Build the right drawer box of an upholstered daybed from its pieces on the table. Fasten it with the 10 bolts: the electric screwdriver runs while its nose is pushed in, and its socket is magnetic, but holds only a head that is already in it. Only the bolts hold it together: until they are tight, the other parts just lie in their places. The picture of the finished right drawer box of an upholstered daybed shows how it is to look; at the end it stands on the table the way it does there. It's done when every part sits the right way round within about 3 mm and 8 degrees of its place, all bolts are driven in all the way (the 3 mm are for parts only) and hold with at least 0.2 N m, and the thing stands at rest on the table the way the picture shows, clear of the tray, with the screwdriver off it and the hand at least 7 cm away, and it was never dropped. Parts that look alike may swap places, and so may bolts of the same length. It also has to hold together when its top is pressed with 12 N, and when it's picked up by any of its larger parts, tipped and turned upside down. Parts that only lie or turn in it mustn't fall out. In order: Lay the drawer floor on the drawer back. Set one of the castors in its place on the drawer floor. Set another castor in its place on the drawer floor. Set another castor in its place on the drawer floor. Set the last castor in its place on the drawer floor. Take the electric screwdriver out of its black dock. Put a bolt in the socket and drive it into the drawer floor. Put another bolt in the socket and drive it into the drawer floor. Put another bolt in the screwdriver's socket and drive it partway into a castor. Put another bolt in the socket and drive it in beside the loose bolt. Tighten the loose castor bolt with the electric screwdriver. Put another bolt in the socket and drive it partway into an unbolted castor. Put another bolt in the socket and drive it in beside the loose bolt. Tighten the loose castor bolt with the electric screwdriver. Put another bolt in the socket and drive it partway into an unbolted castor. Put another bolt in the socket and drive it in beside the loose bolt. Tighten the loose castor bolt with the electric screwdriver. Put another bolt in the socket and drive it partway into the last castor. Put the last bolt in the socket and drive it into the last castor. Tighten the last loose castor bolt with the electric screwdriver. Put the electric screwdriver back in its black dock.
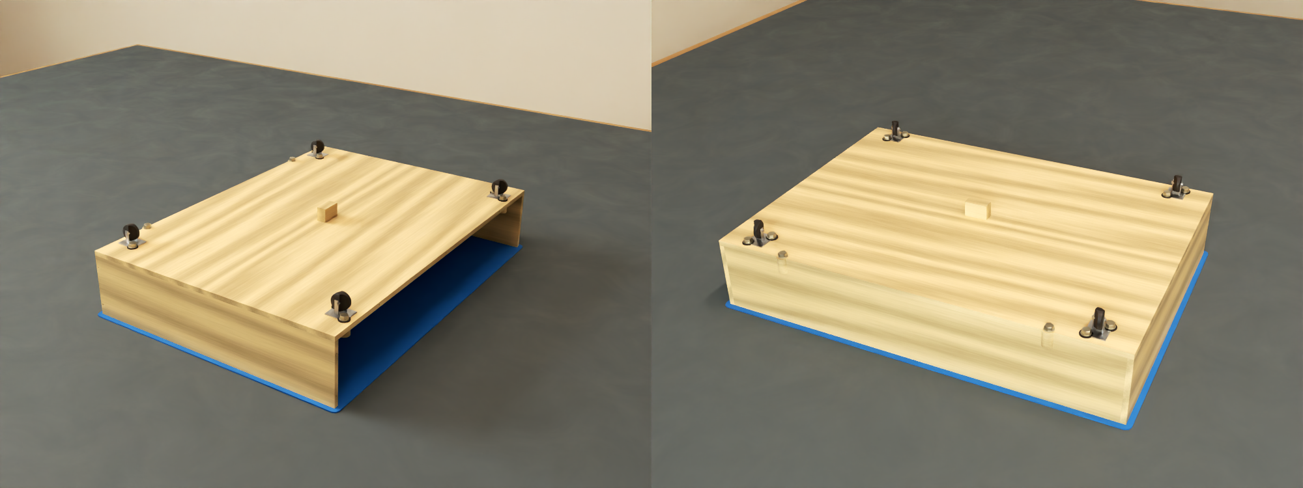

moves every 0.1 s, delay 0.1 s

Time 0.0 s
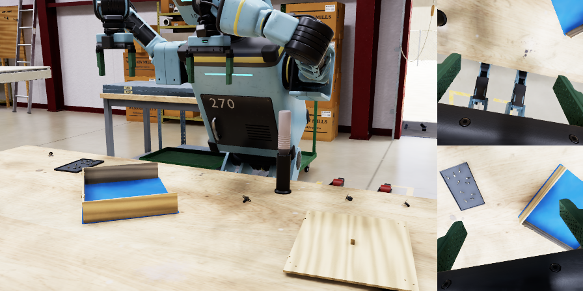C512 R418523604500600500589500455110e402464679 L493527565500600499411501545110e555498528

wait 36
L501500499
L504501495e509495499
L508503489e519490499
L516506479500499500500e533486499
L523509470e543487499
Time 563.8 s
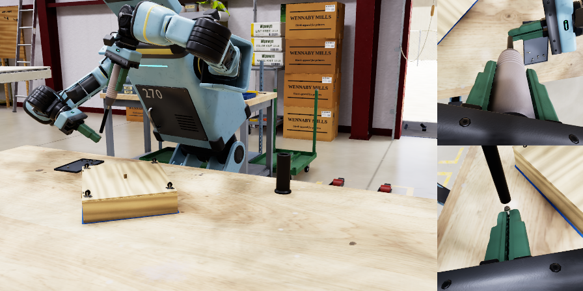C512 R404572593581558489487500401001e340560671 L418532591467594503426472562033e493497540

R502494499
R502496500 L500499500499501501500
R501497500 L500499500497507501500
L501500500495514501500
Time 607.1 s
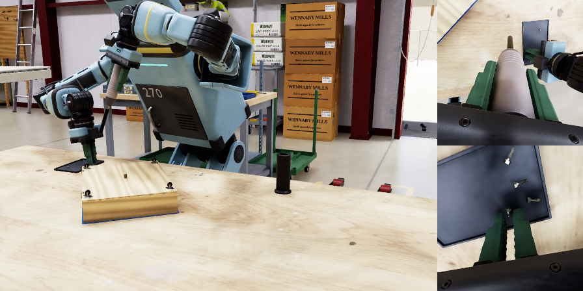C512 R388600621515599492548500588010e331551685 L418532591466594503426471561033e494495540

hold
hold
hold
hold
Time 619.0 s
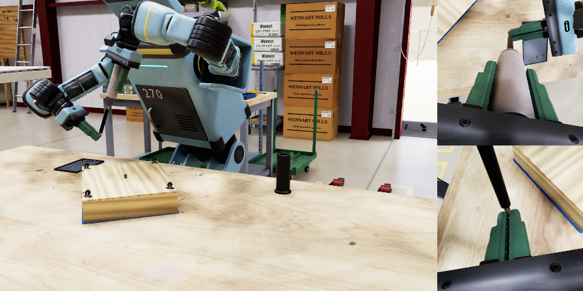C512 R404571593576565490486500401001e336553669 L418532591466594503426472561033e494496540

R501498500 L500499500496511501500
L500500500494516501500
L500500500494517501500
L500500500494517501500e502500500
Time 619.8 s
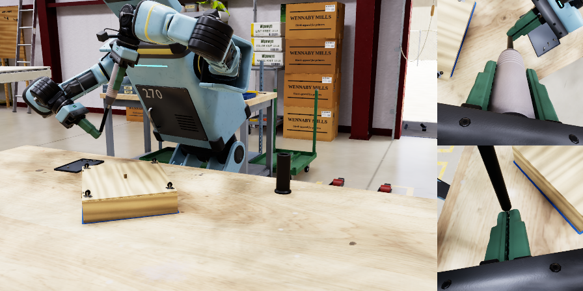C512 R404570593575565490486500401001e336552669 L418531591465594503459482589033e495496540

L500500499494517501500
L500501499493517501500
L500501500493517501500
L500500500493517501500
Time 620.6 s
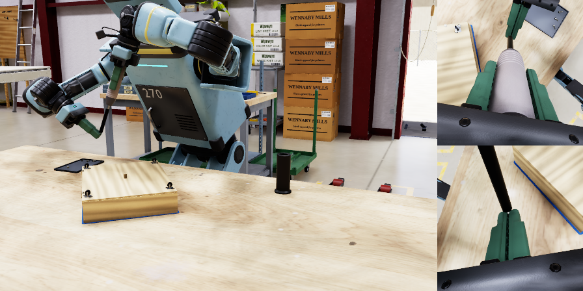C512 R404570593576565490486500401001e336552669 L418532591464593504507499600033e494499540

L500499500506483499500
L500499500505486499500
R499501500
R499502500 L500500500500498500500
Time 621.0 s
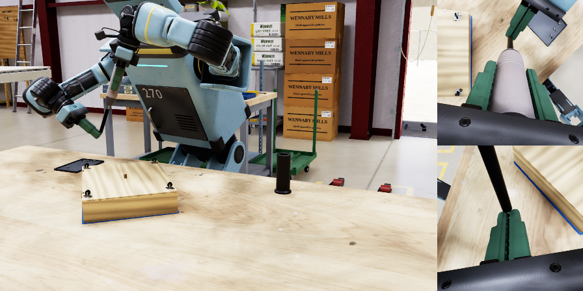C512 R404570593576565490486500401001e336552669 L418532591465593504485490598033e494498540

hold
R499501501
hold
hold
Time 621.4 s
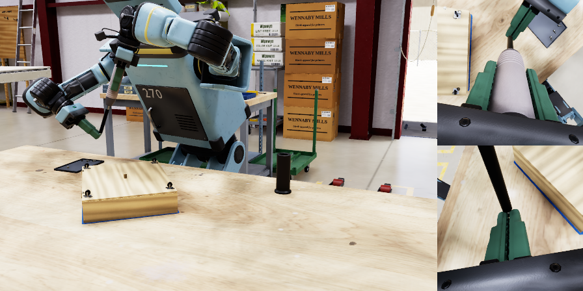C512 R404570593576564490486500401001e336553669 L418532591464593504483490598033e494498540

hold
R500500500
R500499500 L501498500498504500500
R501498500 L501498500497507500500
R501498500
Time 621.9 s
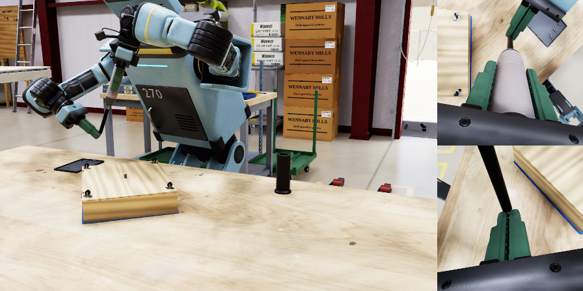C512 R404570593576564490486500401001e336552669 L418532591464593504487491599033e494499540

hold
hold
hold
L500500500
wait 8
R500500500500500500514
R500500500500500500509
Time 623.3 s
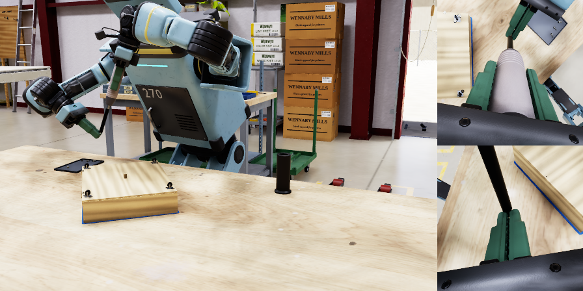C512 R404570593576565490486500401001e336552669 L418532591464593504489492599033e494499540

hold
R500500501
R499500501 L501498500
R494502502500500501500 L505495499
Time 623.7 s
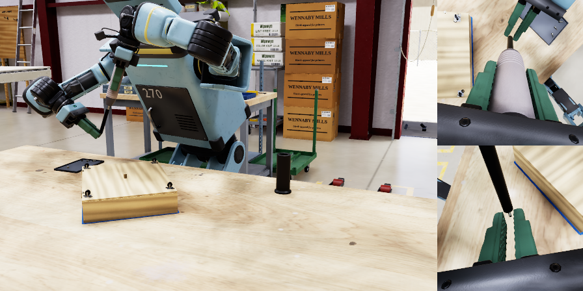C512 R404569593576565490486500401010e336552669 L418532591465594503489492599033e494499540

R488505503501501503489 L510492497500498499500
R482509506503503508500 L515495494500492496500
R479512508505505513500 L518500492500486494500
R480512509505506515500 L519503490501484493500
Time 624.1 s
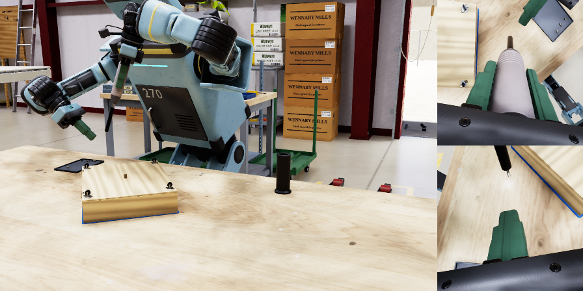C512 R398572595569571490483502401000e334551671 L423531589468595501481493598033e497497540

R481511508505506516500 L518505490501484492500
R482511509506506516500 L518505490501484492500e509494501
R482510509506507516500 L518505490501484492500
R482511510506506516500 L518505491501484493500
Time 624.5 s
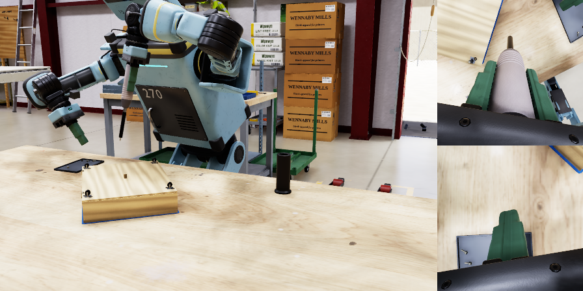C512 R390578599549587491473505404000e331546673 L431533585481598496456495590033e501495540

R481511510506506516500 L518506491501484493500
R481511510505506516500 L518505490501484492500
R482510510505506516500 L518505491501484492500
R481510510506506516500 L518508491501484492500
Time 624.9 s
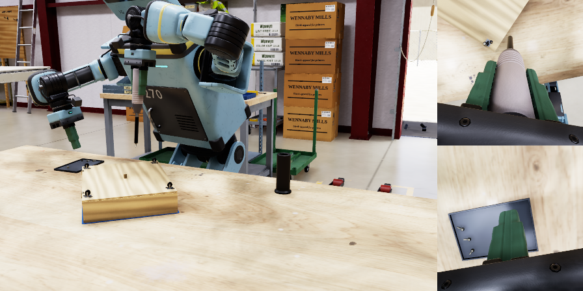C512 R382583604526596495463505407000e329542673 L439536580494600494435500576033e505495540

R481509510506506516500 L517511491501485493500
R481509510506506516500 L512512494500490495500
R481510510506506515500e500493495 L505512497500495498500
R482514511505506515500 L501508499
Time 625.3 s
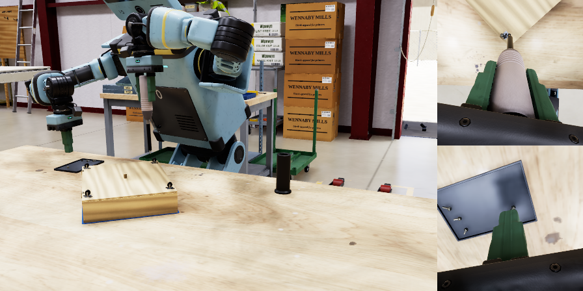C512 R373587608502600503453503412000e329539671 L446541577504600494422506563033e509497540

R484516510504505514500 L500502500
R490517506503503509500
R496514502
R499509501501501501500
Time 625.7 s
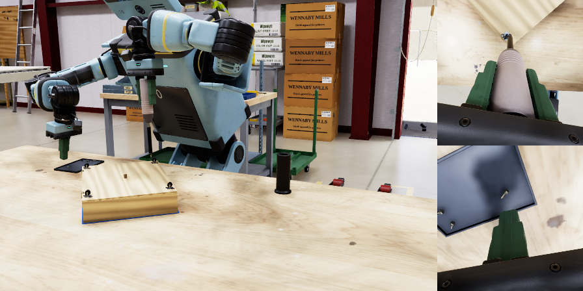C512 R367594611486599508447499415000e330539670 L446543577504600495422506562033e509498539

hold
hold
hold
hold
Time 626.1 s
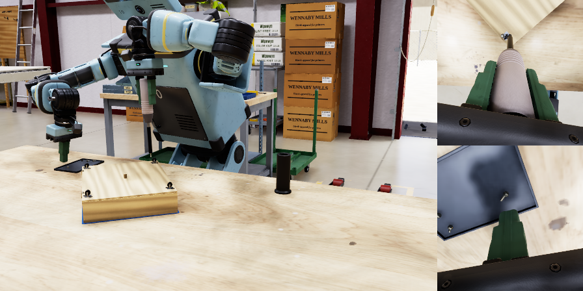C512 R367595612485598509446500416000e330540669 L446543577504600495422506562033e509498539

hold
hold
hold
hold
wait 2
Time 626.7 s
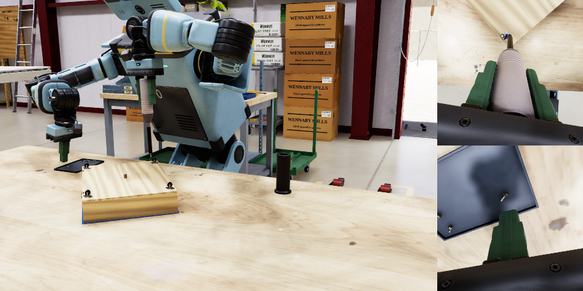C512 R367595612485598509446500416000e330540669 L446543577504600495422506562033e509498539

hold
hold
hold
hold
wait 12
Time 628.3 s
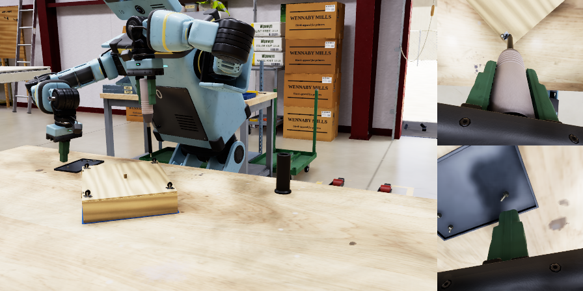C512 R367595612485598509446500416000e330540669 L446543577504600495422506562033e509498539

hold
hold
hold
hold
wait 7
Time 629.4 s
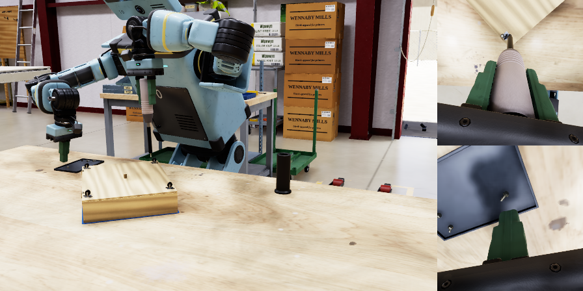C512 R367595612485598509446500416000e330540669 L446543577504600495422506562033e509498539

hold
hold
hold
hold
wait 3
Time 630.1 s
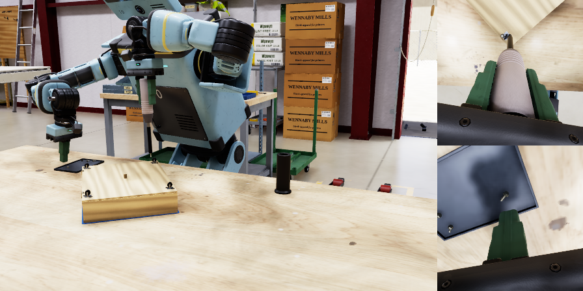C512 R367595612485598509446500416000e330540669 L446543577504600495422506562033e509498539

hold
hold
hold
hold
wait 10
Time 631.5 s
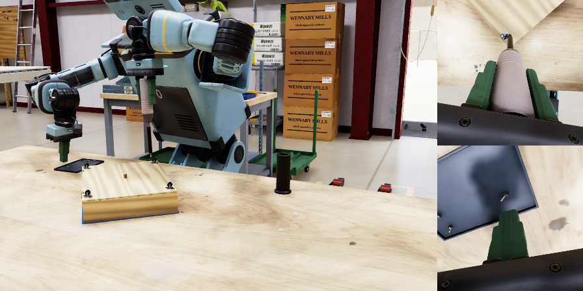C512 R367595612485598509446500416000e330540669 L446543577504600495422506562033e509498539

hold
hold
hold
hold
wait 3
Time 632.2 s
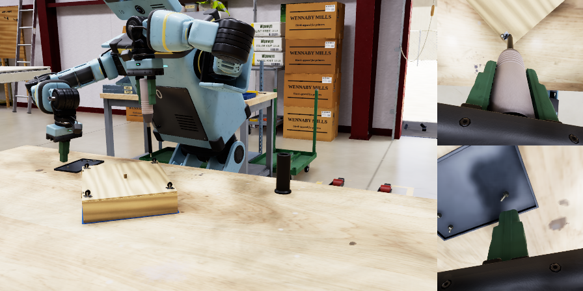C512 R367595612485598509446500416000e330540669 L446543577504600495422506562033e509498539

hold
hold
hold
hold
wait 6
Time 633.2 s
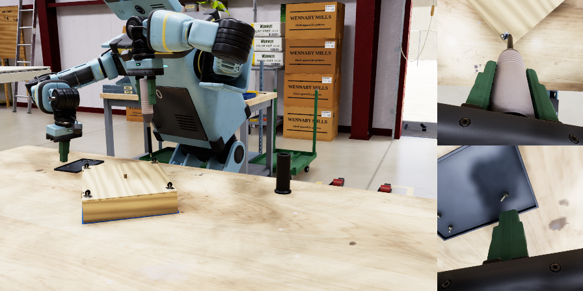C512 R367595612485598509446500416000e330540669 L446543577504600495422506562033e509498539

hold
hold
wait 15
R502503500 L500502501
R504507500 L501506501
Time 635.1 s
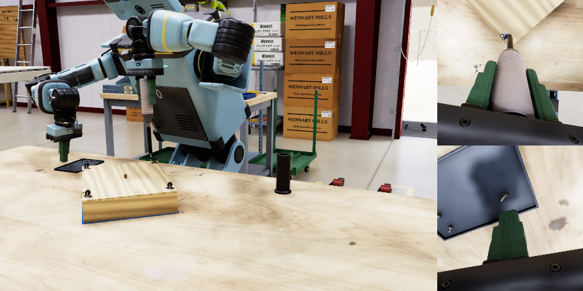C512 R367595612485598509446500416000e330540669 L446543577504600495422506562033e509498539

R504509500 L502507501
R503509500 L502507501
R504506499 L501505500
R506502497 L501503500
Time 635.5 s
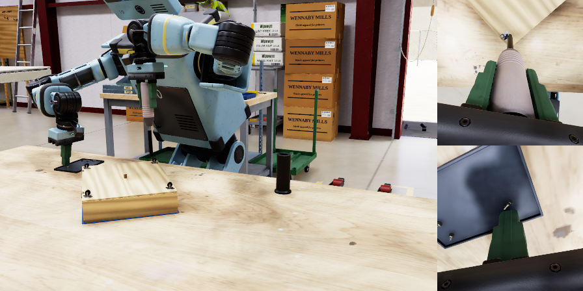C512 R369599612485598509446500416000e331542669 L446546577504600495422506562033e509499539

R508500496 L500501500
R508499496
R504498498 L500500500
R500496500500500500514 L500501500
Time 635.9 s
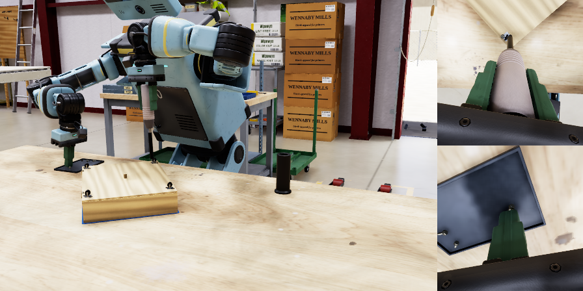C512 R372599610485598509446500416000e333543666 L446547577504600495422506562033e510500539

R498493501500500500510
R498490501
R499493501e497493501
hold
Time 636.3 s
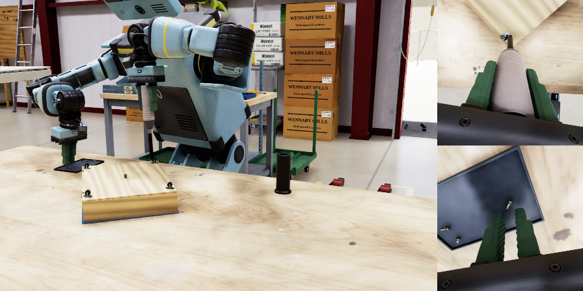C512 R371596610485598509446500416014e332542666 L446548577504600495422506562033e510500539

hold
R500500500
hold
hold
hold
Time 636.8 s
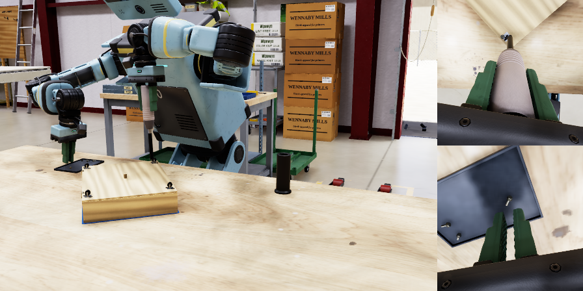C512 R371596610485598509446500416010e332541666 L446548577504600495422506562033e510500539

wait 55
L500500500
L499501500
L499502500
L500502500
hold
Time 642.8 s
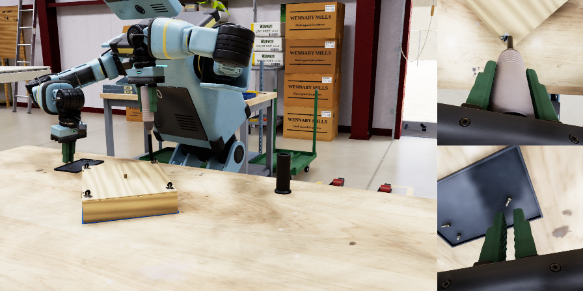C512 R371596610485598509446500416010e332541666 L446549577503600495422506562033e509501539

L500500500
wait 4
L501499500
L501498501
hold
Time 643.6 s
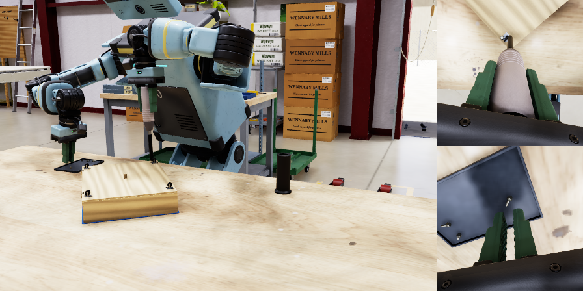C512 R371596610485598509446500416010e332541666 L446549577504600495422506562033e510501539

hold
L500500500
L500501500
L500501500
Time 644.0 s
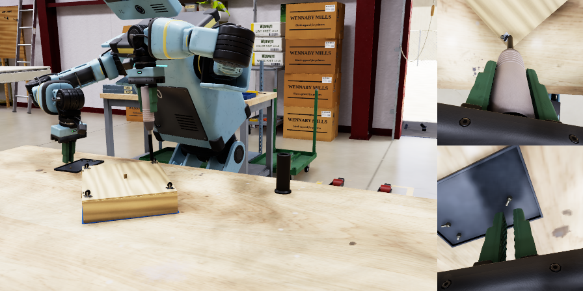C512 R371596610485598509446500416010e332541666 L446549577504600495422506562033e510501539

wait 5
L500500500
L500498500
L500497500
L500498499
L500500499
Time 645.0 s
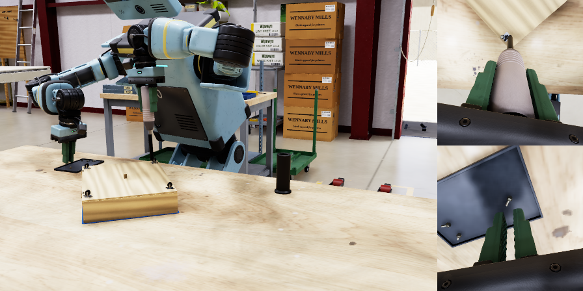C512 R371596610485598509446500416010e332541666 L446548577504600495422506562033e510501539

L500502500
hold
hold
hold
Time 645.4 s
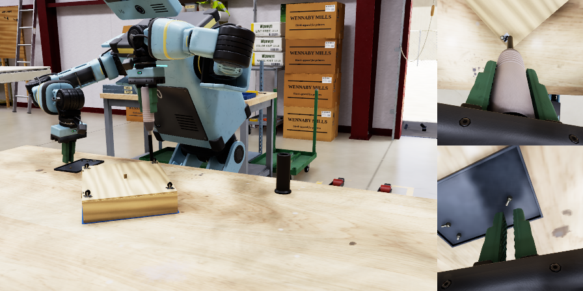C512 R371596610485598509446500416010e332541666 L446549577503600495422506562033e510501539

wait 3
L500501500
L500503499e502499500
L500504499501500500500
L500505499
L500506500
hold
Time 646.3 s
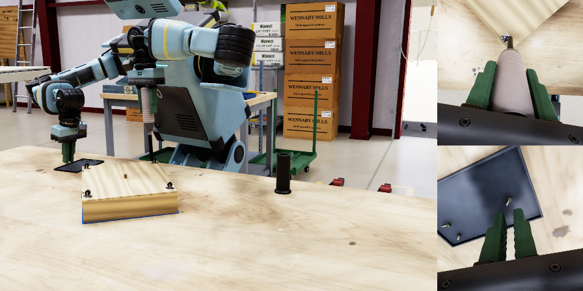C512 R371596610485598509446500416010e332541666 L446550577504600495422506562033e510501539

hold
hold
hold
hold
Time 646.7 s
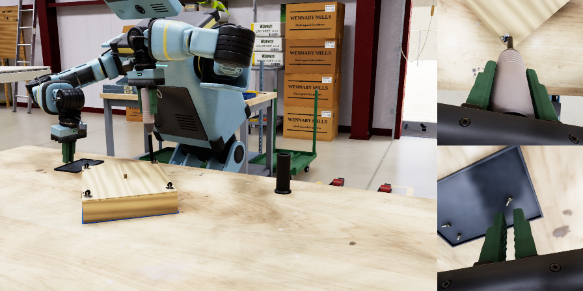C512 R371596610485598509446500416010e332541666 L446550577504600495422506562033e510501539

hold
hold
hold
hold
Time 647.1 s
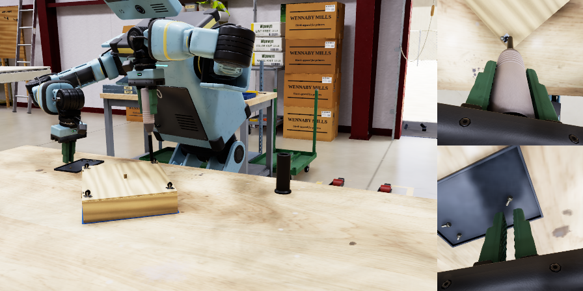C512 R371596610485598509446500416010e332541666 L446550577504600495422506562033e510501539

hold
hold
hold
hold
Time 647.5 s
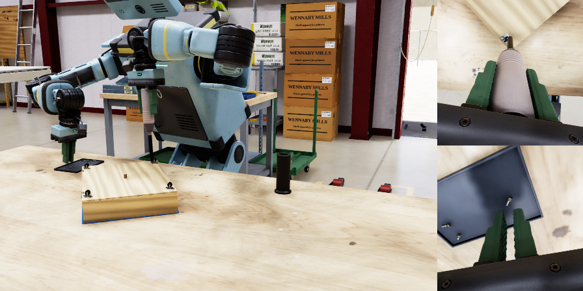C512 R371596610485598509446500416010e332541666 L446550577504600495422506562033e510501539

hold
hold
hold
hold
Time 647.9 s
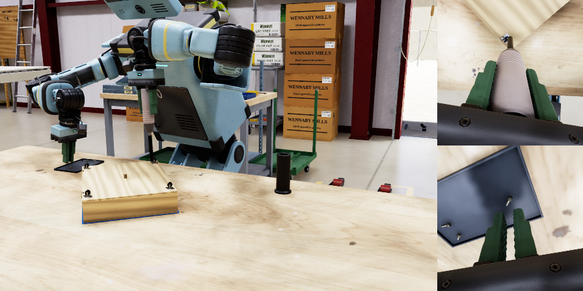C512 R371596610485598509446500416010e332541666 L446550577504600495422506562033e510501539

hold
hold
hold
hold
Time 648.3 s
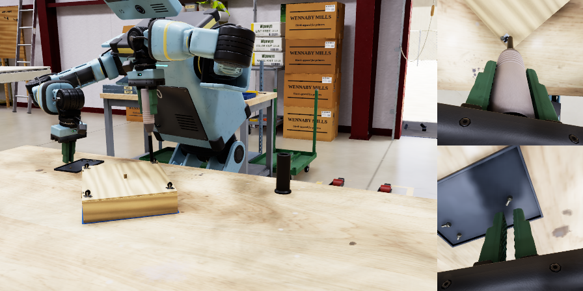C512 R371596610485598509446500416010e332541666 L446550577504600495422506562033e510501539

hold
hold
L500501500
L500500500
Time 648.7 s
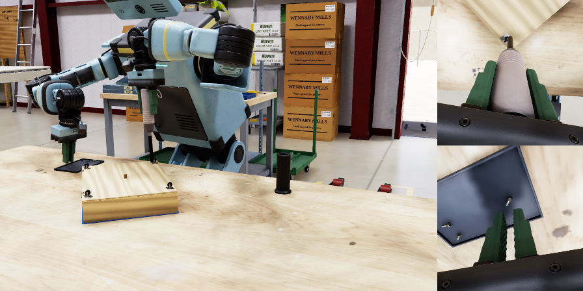C512 R371596610485598509446500416010e332541666 L446550577504600495422506562033e510501539

L500499500
hold
hold
hold
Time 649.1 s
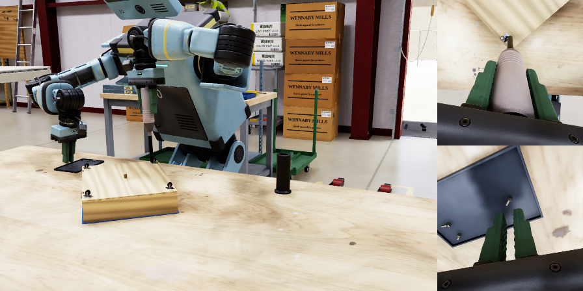C512 R371596610485598509446500416010e332541666 L446549577504600495422506562033e510501539

hold
hold
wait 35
L500503500500500500500
L500504500
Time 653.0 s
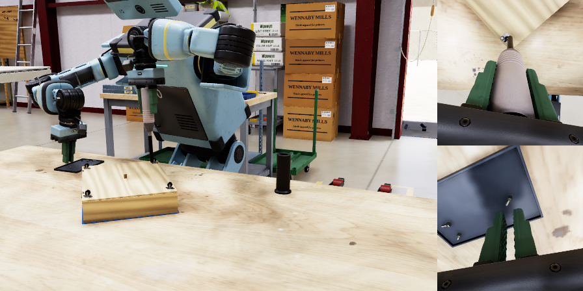C512 R371596610485598509446500416010e332541666 L446549577504600495422506562033e510501539

L500504500
L500505500
hold
hold
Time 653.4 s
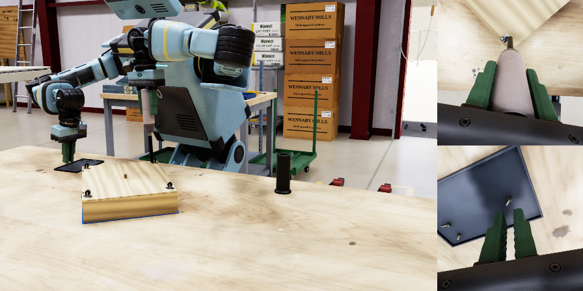C512 R371596610485598509446500416010e332541666 L446550577504600495422506562033e510501539

hold
hold
hold
hold
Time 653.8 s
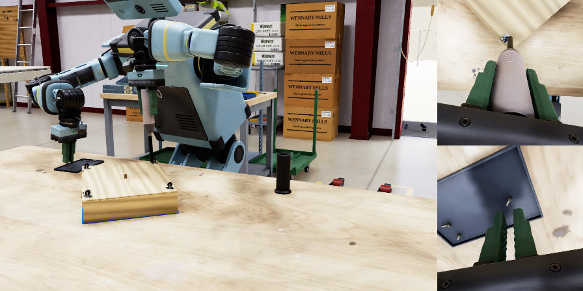C512 R371596610485598509446500416010e332541666 L446550577504600495422506562033e510501539

hold
hold
hold
hold
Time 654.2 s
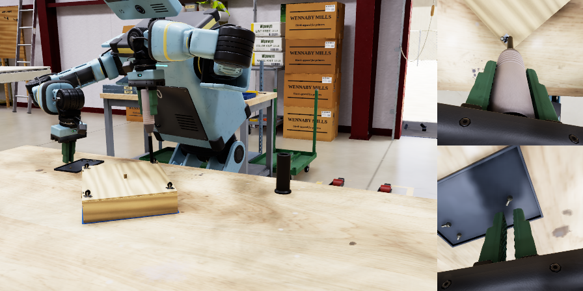C512 R371596610485598509446500416010e332541666 L446550577504600495422506562033e510501539

hold
hold
hold
hold
